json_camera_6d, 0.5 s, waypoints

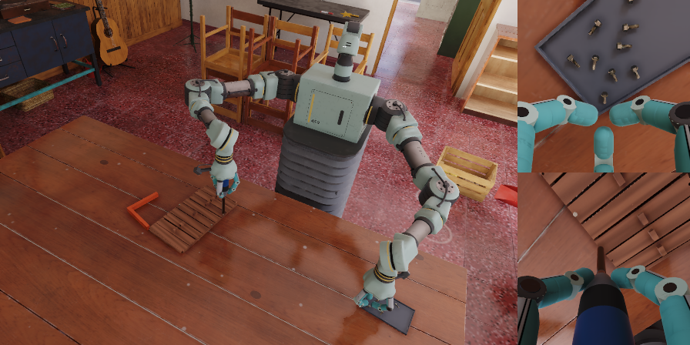R -130 68 1251, -9 75 66, 20 -63 75, 21, tips 0 -19 146, 15 8 146, -19 8 146. L 342 404 1069, -8 77 64, 76 46 -46, 14, tips 0 15 133, 13 -7 133, -13 -8 132. Base. Camera 997, 8 -77 -64
{"right": {"position": [-0.130, 0.068, 1.251], "rotation": [-0.975, -0.200, 0.098, 0.204, -0.633, 0.747], "gripper": 0.021, "thumb": [0.000, -0.019, 0.146], "index": [0.015, 0.008, 0.146], "middle": [-0.019, 0.008, 0.146]}, "left": {"position": [0.342, 0.404, 1.069], "rotation": [0.648, -0.445, 0.617, 0.757, 0.461, -0.463], "gripper": 0.014, "thumb": [0.000, 0.015, 0.133], "index": [0.013, -0.007, 0.133], "middle": [-0.013, -0.008, 0.132]}, "base": [0.000, 0.000, 0.000]}

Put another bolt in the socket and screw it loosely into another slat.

{"right": {"position": [-0.130, 0.069, 1.252], "rotation": [-0.975, -0.200, 0.097, 0.204, -0.632, 0.747], "gripper": 0.007, "thumb": [-0.002, 0.003, 0.134], "index": [-0.005, -0.003, 0.133], "middle": [0.009, -0.011, 0.126]}, "left": {"position": [0.342, 0.404, 1.069], "rotation": [0.648, -0.445, 0.618, 0.757, 0.461, -0.463], "gripper": 0.014, "thumb": [0.000, 0.015, 0.133], "index": [0.013, -0.007, 0.133], "middle": [-0.013, -0.008, 0.132]}, "base": [0.000, 0.000, 0.000]}
